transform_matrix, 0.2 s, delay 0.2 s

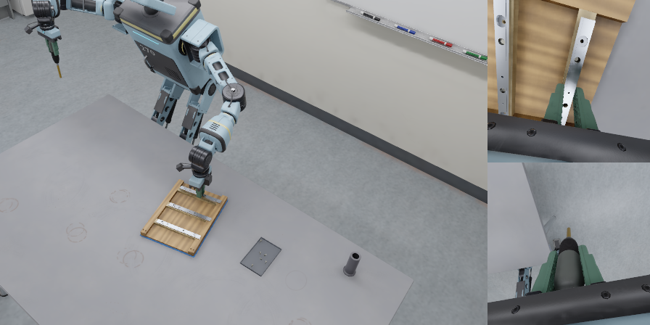R 430 -344 1046, 0 0 -100, 1 -100 0, 31. L 493 619 805, 0 0 -100, -97 -25 0, 15. Base. Camera 1434 1434 2212, -60 -39 -70, -60 80 7
right matrix: 1.000 0.007 -0.004 0.430 0.007 -1.000 0.003 -0.344 -0.004 -0.003 -1.000 1.046; gripper: 0.031
left matrix: 0.248 -0.969 -0.001 0.493 -0.969 -0.248 0.000 0.619 0.000 0.001 -1.000 0.805; gripper: 0.015
base: 0.000 0.000 0.000

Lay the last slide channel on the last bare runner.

right matrix: 1.000 0.006 -0.003 0.430 0.006 -1.000 0.004 -0.344 -0.003 -0.004 -1.000 1.047; gripper: 0.000
left matrix: 0.248 -0.969 -0.001 0.493 -0.969 -0.248 0.000 0.619 0.000 0.001 -1.000 0.800; gripper: 0.000
